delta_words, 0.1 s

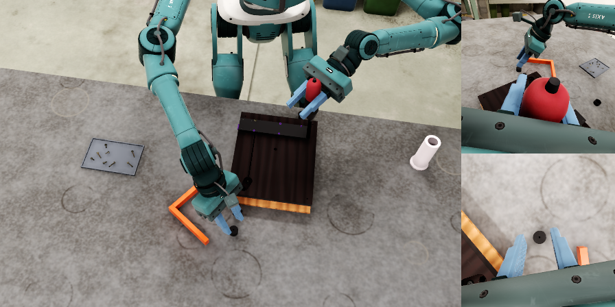R 8 1016 459, 35 89 -29, -64 0 -77, 35. L 159 850 671, -71 36 -61, -63 6 77, 33. Base. Camera 1830, 0 84 54, 100 0 0

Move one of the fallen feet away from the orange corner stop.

R down 1 L down 3 near 2 tipaway 0 close 23 B500500500
